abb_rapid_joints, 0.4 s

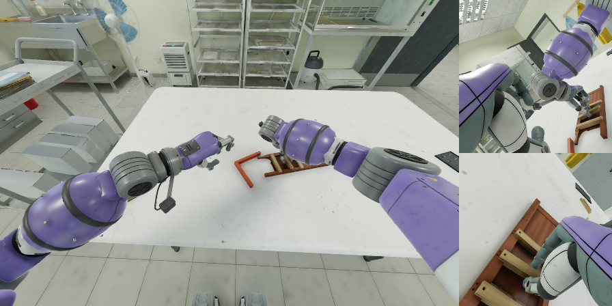R joints 86 27 -80 70 35 -103 118, 560 -249 787, -10 -7 -99, 24 -97 4, 6, tips 16 31 124, 16 60 125, 7 45 62, -11 44 55. L joints 44 48 -39 133 39 -31 7, 438 16 968, 43 -47 -77, -42 65 -63, 21, tips 16 -22 106, 17 -72 108, 7 -44 74, -10 -40 66. Torso joints 430. Base. Head 0 50. Camera 164 0 1307, 64 0 -77, 0 -100 0
T_ROB_R: MoveAbsJ [86.2,27.2,-80.1,70.3,35.2,-102.6,117.6], vmax, fine, tool0;
T_ROB_R: g_MoveTo 6.4;
T_ROB_R: Set_thumb [15.6,31.0,123.8];
T_ROB_R: Set_index [15.6,59.6,125.5];
T_ROB_R: Set_middle [6.6,45.1,62.4];
T_ROB_R: Set_ring [-10.7,43.6,55.4];
T_ROB_L: MoveAbsJ [44.1,47.8,-38.8,133.2,39.5,-31.0,6.6], vmax, fine, tool0;
T_ROB_L: g_MoveTo 21.2;
T_ROB_L: Set_thumb [16.4,-21.8,106.1];
T_ROB_L: Set_index [16.9,-72.0,107.8];
T_ROB_L: Set_middle [6.5,-43.9,74.1];
T_ROB_L: Set_ring [-9.9,-40.5,66.0];
Set_torso [429.5];
Set_base [0.0,0.0,0.0];
Set_head [0.0,50.0];

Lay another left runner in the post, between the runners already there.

T_ROB_R: MoveAbsJ [84.1,30.1,-79.5,76.0,31.9,-100.0,123.2], vmax, fine, tool0;
T_ROB_R: g_MoveTo 0.0;
T_ROB_R: Set_thumb [16.2,41.0,120.8];
T_ROB_R: Set_index [17.2,47.0,121.6];
T_ROB_R: Set_ring [-10.3,43.0,55.7];
T_ROB_L: MoveAbsJ [44.2,47.8,-38.8,133.1,39.5,-31.0,6.6], vmax, fine, tool0;
T_ROB_L: g_MoveTo 21.4;
T_ROB_L: Set_index [16.9,-72.1,107.8];
T_ROB_L: Set_middle [6.5,-43.9,74.2];
T_ROB_L: Set_ring [-9.8,-40.1,65.4];
Set_base [0.0,-0.1,0.0];
